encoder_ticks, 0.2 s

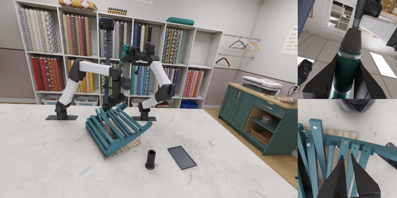R joints 77 28 65 85 87 26, 116 55 138, -5 3 -100, -77 64 5, 16. L joints 156 -52 103 31 157 -1, 23 111 445, 3 -100 6, 99 2 -11, 37. Camera 990 135 556, -91 18 -37, 15 98 11
2919,2370,2792,3018,3039,2348,16,3817,1460,3220,2396,3832,2038,37

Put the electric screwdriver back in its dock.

2926,2365,2817,3018,3060,2402,16,3817,1460,3220,2396,3832,2038,26
